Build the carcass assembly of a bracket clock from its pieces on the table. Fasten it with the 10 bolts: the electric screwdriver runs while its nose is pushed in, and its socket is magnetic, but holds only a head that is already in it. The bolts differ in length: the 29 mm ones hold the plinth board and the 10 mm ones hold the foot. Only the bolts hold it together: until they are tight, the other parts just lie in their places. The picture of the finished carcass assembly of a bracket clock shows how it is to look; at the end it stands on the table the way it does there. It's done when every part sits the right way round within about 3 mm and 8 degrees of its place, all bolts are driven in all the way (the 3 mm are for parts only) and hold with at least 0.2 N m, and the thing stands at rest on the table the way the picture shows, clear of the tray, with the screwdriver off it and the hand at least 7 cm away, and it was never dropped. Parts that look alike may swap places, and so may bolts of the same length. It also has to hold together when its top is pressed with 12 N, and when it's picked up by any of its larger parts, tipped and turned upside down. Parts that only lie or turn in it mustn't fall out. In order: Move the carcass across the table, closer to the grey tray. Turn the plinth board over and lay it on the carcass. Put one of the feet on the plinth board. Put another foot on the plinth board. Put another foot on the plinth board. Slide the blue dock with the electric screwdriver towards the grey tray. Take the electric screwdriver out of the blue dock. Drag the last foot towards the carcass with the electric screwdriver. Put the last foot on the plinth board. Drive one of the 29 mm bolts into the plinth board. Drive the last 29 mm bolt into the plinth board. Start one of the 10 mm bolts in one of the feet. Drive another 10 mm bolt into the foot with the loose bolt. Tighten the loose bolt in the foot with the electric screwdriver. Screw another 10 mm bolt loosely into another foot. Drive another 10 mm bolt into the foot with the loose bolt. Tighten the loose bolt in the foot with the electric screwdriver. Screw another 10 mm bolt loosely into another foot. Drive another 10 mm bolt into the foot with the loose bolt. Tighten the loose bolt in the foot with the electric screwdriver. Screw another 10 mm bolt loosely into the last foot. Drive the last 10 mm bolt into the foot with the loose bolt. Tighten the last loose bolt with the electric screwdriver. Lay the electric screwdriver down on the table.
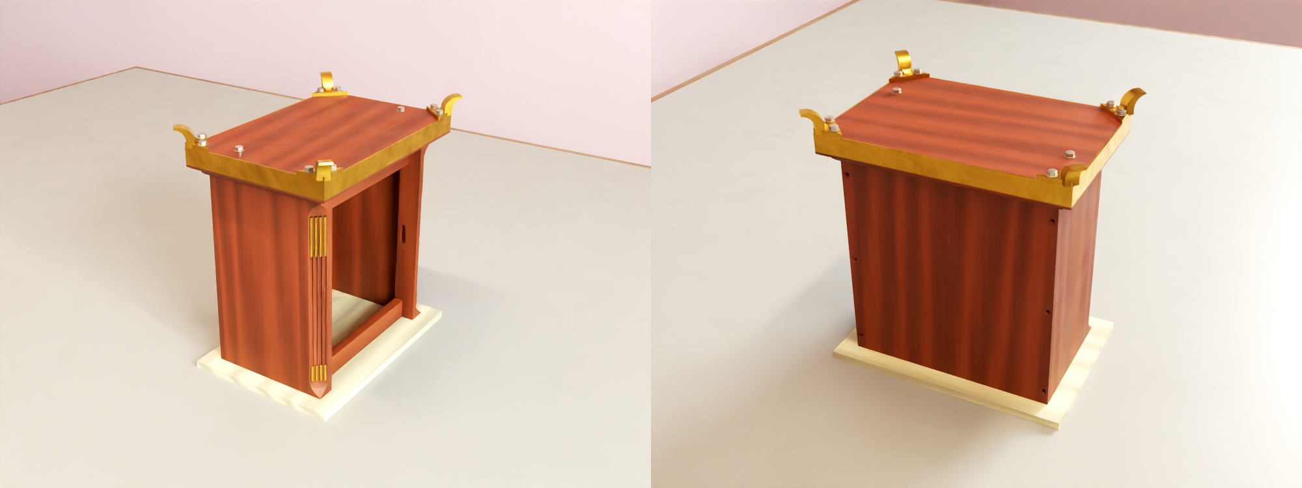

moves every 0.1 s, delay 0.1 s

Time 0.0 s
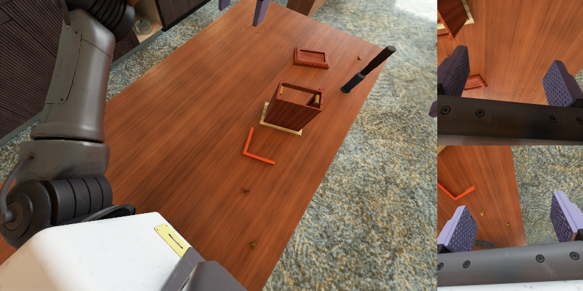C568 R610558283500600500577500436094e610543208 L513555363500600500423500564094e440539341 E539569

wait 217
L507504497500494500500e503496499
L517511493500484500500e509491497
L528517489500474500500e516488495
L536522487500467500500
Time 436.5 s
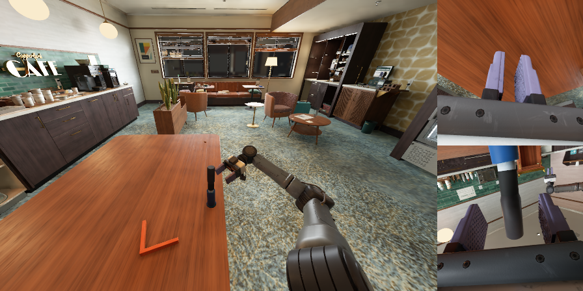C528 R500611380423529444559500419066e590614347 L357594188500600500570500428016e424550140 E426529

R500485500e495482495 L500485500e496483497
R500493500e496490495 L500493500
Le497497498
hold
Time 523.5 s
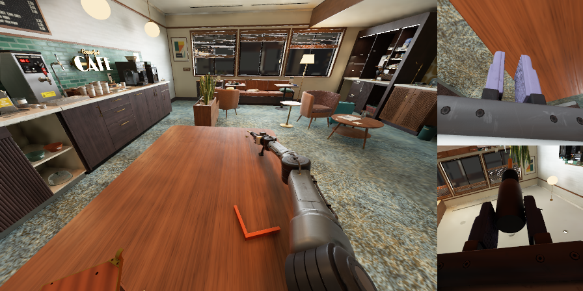C528 R567610489481519596402501480034e573589363 L357598188500600500570500428016e423555140 E426529

R501466499e500468499 L500467500e499466498
R500465499e499468499 L500468501e498465498
R500466500e499470499 L500469501e497466497
R500471499e498471498 L500472501e496470496
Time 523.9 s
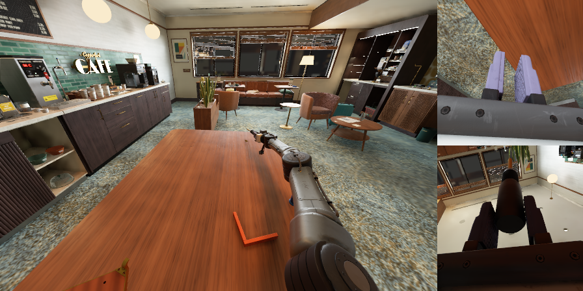C529 R567606489481519596402501480034e573586363 L357594188500600500570500428016e423552140 E426529

R501477498e499474498 L500477501e495475495
R501483498e499479498 L500485501e495481495
R501490498e498487499 L500492500e495488495
R500495499e498496499
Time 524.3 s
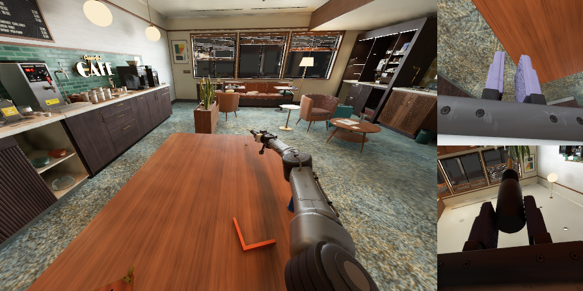C529 R567607489481520596402502480034e574586363 L357595188500600500570500428016e423551140 E426529

Le497499497
hold
L500502500
hold
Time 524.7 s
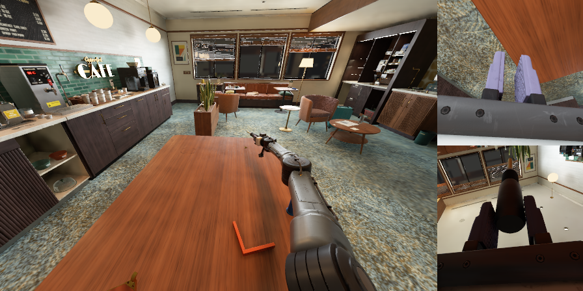C529 R567612488481520596402502481034e573589363 L357599188500600499570499428016e422555139 E426529

hold
hold
hold
hold
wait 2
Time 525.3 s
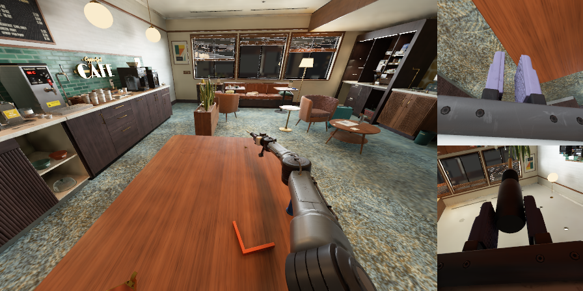C529 R567611488481519596402502481034e573589363 L357599188500600499570499428016e422555139 E426529

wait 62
B507501500
B521503500
B533506500
B535507500
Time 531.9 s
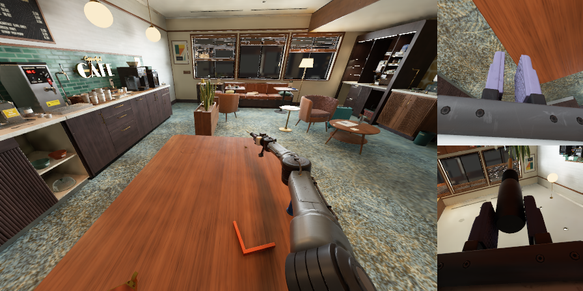C529 R568611488481520596402502480034e572589363 L358600188501600499570499428016e421555139 E426529

B526504500
B511501503
B500500516
B497500533
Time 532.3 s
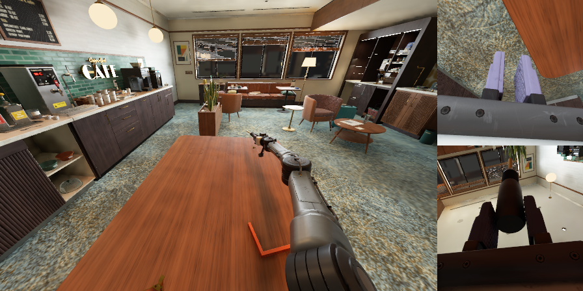C528 R567612488481519596402501481034e574589363 L356598188500600500569500428016e423555139 E426529

B498500544
B500500544
B501500531
hold
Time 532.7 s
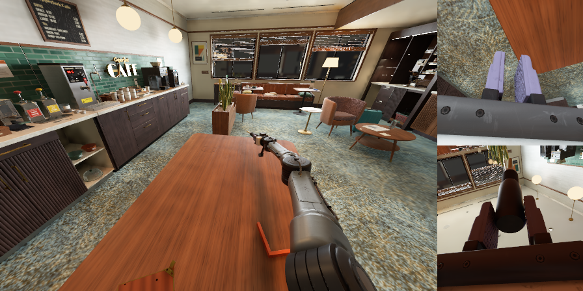C529 R567612488481519596402501480034e573589363 L357599188500600499570500428016e423555139 E426529

hold
hold
hold
hold
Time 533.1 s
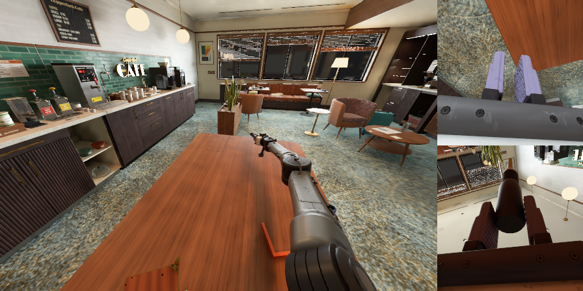C529 R567611488481519596402502480034e573589363 L357599188500600500570499428016e422555139 E426529

hold
hold
hold
hold
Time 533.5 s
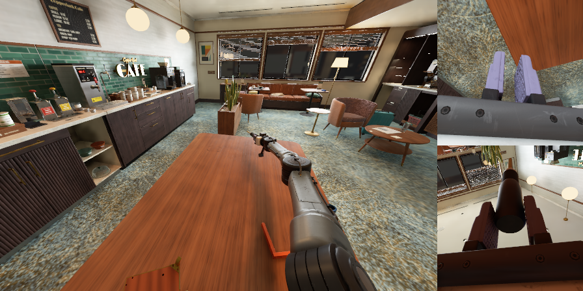C529 R567611488481519596402502481034e573589363 L357599188500600499570499428016e422555139 E426529

hold
hold
hold
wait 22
R498500501
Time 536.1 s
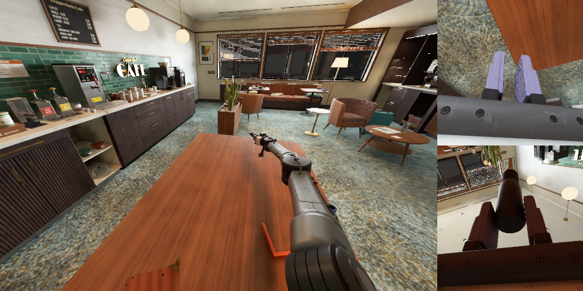C529 R567611488481519596402502480034e573589363 L357599188500600499570499428016e422555139 E426529

R495500501
R492500501
R490501501
R488501501
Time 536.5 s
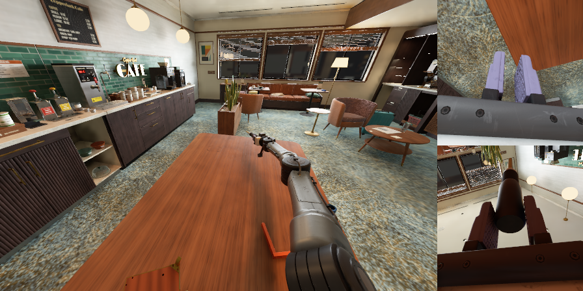C529 R565612489481519596402502481034e572589363 L357599188500600499570499428016e422555139 E426529

R486501501501499500500
R484502501
R482503501
R480503501
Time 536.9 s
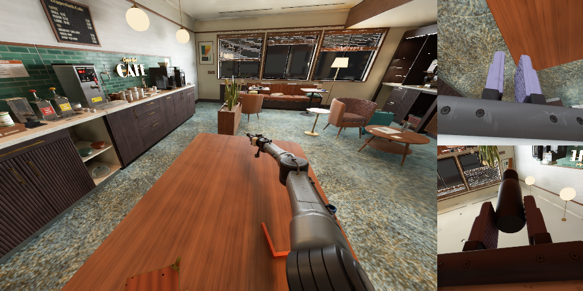C529 R560613489481519596402502480034e571590364 L357599188500600499570499428016e422555139 E426529

R480503500501500501500
R478504500
R476505499
R473505498501501500500
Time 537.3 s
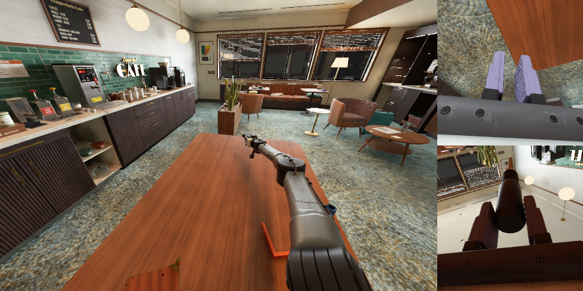C529 R551615489481519596402501480034e568591364 L357599188500600499570499428016e422555139 E426529

R471506497501504500500
R476505496501505501500e493492503
R486503497501505501500
R495500499501503500500e494481504
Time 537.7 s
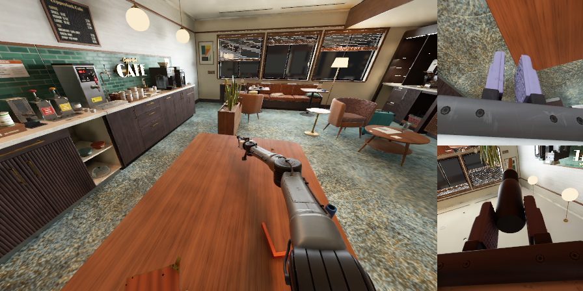C529 R540618487485519597401501485034e566591365 L357599188500600499570499428016e422555139 E426529

R499501499500502500500
R500498500500501500500e493483503
R501499500501502501500
R502498499501503500500
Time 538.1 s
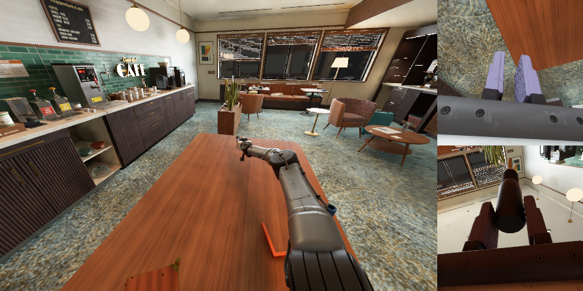C529 R539618487489519598401501488034e563584366 L357599188500600499570499428016e422555139 E426529

R504499498501504500500
R507498498501506500500e498490501
R515498497501509500500e500488500
R526494496501511500500e502481500 Le500503501
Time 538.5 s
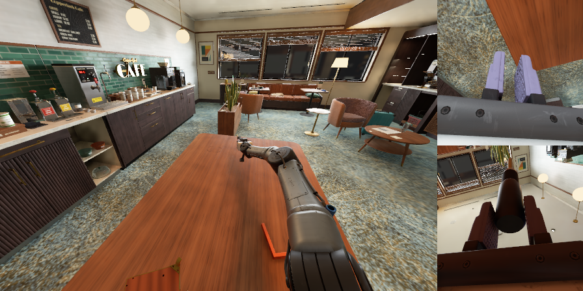C529 R540620486495518598400501495034e562581367 L357601188500600499570499428016e422555139 E426529

R537493494501513500500
R553488493501517501500e504470498
R568477491502521500500
R570482490501520500500e507470496
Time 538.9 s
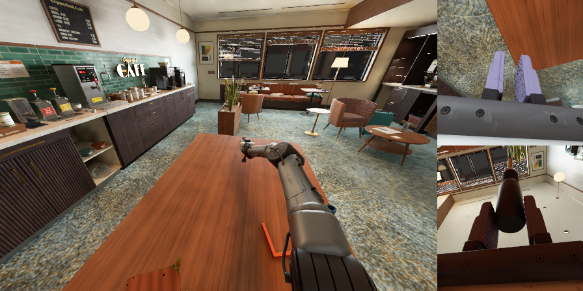C529 R550619484509518598400500509034e562574367 L357600188500600499570500428016e422556139 E426529

R559484489501516500500
R550488488501514500500e506483496
R548486487501513500500
R548487487501513500500e507486495
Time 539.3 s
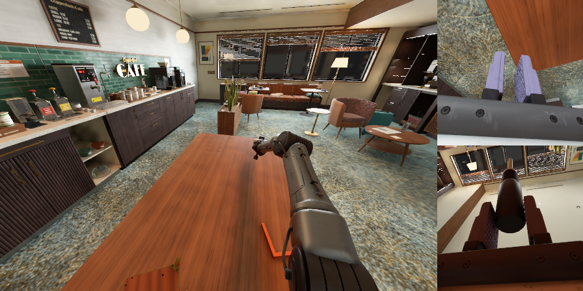C529 R576612479533518593406500534034e564563365 L357599188500600500570499428016e422556139 E426529

R546487487501512499500
R543488486501511499500
R538488486501510499500e507489496
R534490487501509500500
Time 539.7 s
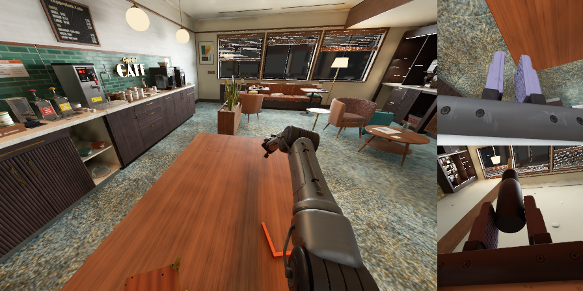C529 R596606472549517585413499550034e567556363 L357599188500600500570500428016e422555139 E426529

R530491488501508500500
R526491490501506499500
R520493492500505499500e505496497
R514496494500504500500
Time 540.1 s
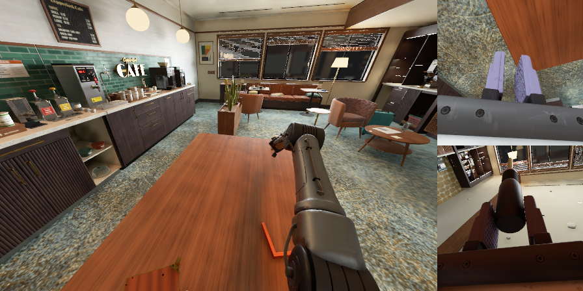C529 R609603467559517579420499560034e569553361 L357599188500600500570500428016e422556139 E426529

R508497496
R504497499501501499500
hold
hold
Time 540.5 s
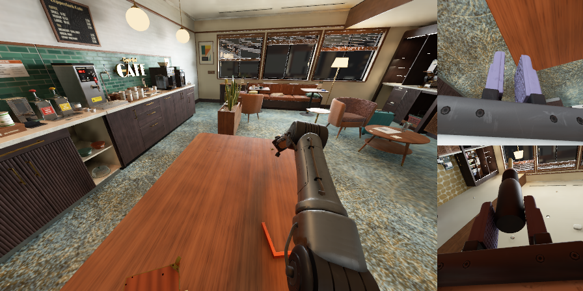C529 R614601465562518577422499563034e570551361 L357599188500600500570500428016e422555139 E426529

hold
hold
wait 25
R500501500 L500502500
R500507500 L500509500
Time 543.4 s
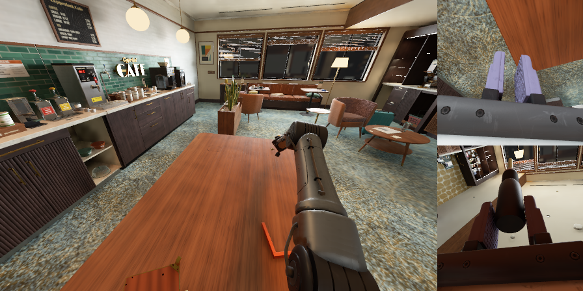C529 R613602465562517577422499563034e570551361 L357599188500600499570499428016e422555139 E426529

R500516501e501518500 L500518501e500514501
R500523501e501527499 L500525501e501524501
R500528500e500531498 L501528500e501529501
R501526500e499530498 L501526500e502528501
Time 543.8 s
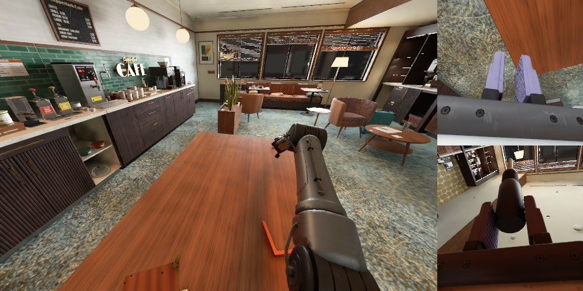C528 R613604465562517577422499563034e571553361 L357602188500600499570499428016e422557139 E426529

R500523500e499527498 L500524501e502525502
R500516500e499521498 L500518501e502519502
R500507501 L500510501
L500502500
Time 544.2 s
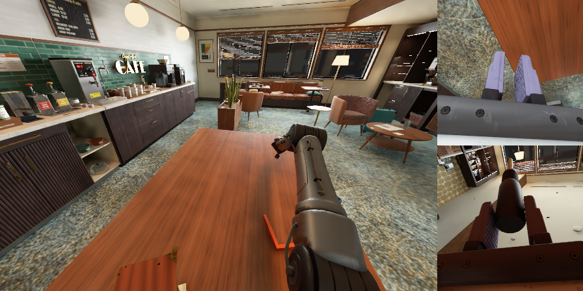C529 R613604465562517577422499563034e571553361 L357602188500600499570499428016e422557139 E426529

R500498501501500499500
hold
hold
hold
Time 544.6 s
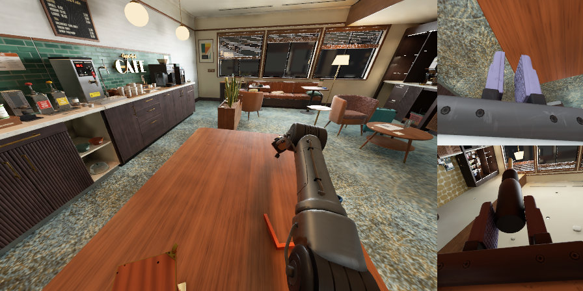C529 R613604465562517577422499563034e571553361 L357601188500600500570500428016e422557139 E426529

hold
hold
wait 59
R500501502500499499500
R500507508500493500500
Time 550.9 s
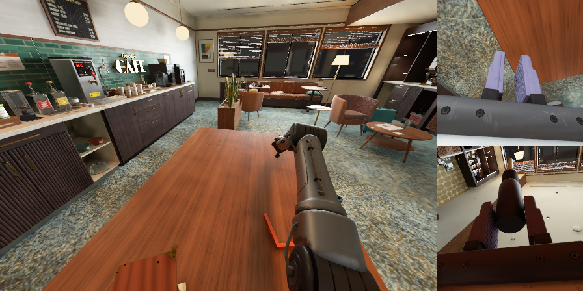C529 R613604465562517577422499563034e571553361 L357601188500600499570499428016e422557139 E426529

R499514514500486500500
R499519517499481500500
R499521518499480500500
R499521517499482500500
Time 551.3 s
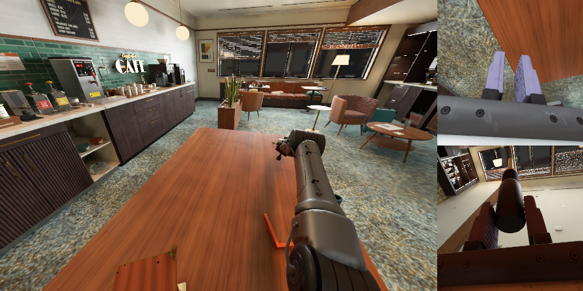C529 R613611471544519588410500544034e573559362 L357601188500600500570500428016e422557139 E426529

R498520515499484500500
R497519512500488500500
R498518509500492500500
R499518506500496500500
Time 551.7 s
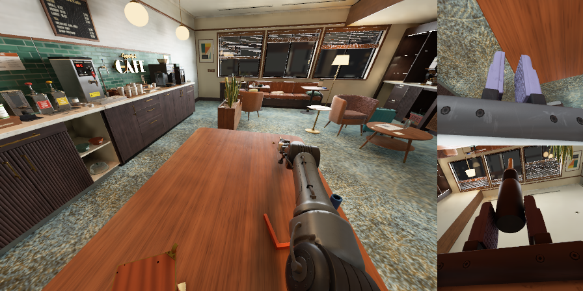C529 R612619477524521595403500525034e574573363 L357601188500600500570500428016e422557139 E426529

R500517505
R500514504
R500512503
R501509502
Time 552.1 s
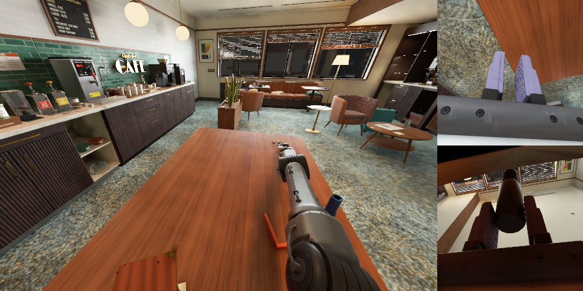C529 R612626478522522595403500523034e571586364 L357601188500600499570500428016e422557139 E426529

R501508501
R500504501
R498503501
R495501502
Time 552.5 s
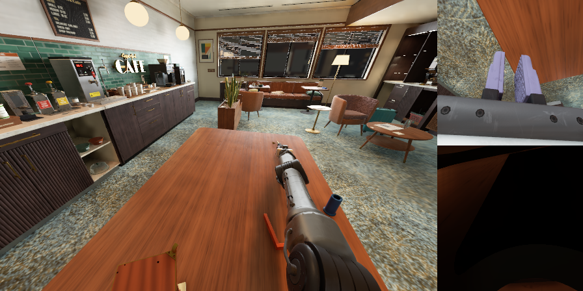C529 R611630478522522595403500523034e570593363 L357601188500600499570499428016e422557139 E426529

R493500503
R491499503501499500500
R491499503
R493498503501494500500
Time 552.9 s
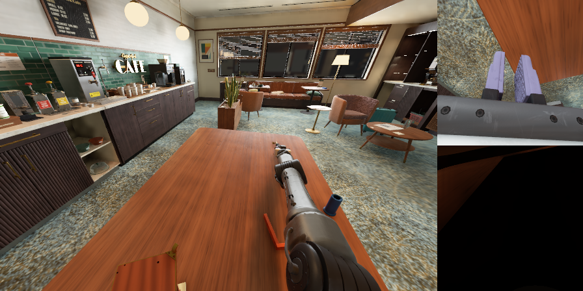C529 R608630479522521595402500522034e569593364 L357601188500600499570499428016e422557139 E426529

R493498502501488500500
R491500500500486500500e509505496
R487499499501487500500
R482499499501487500500
